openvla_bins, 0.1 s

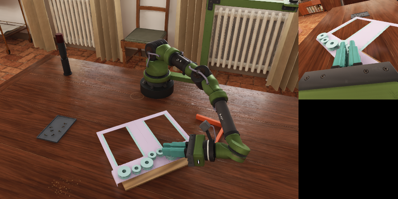R 57 163 833, -94 4 32, 24 -57 79, 11. Camera 1478, -1 -81 -58

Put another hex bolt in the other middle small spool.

128 125 127 129 129 128 39
